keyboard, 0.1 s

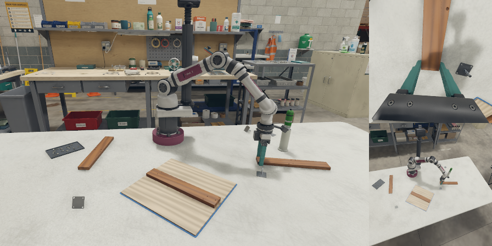R 346 504 862, 0 100 0, -12 0 -99, 47. Camera 1278, 1 36 93, 100 -2 0

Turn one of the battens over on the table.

> d1 r4 x1
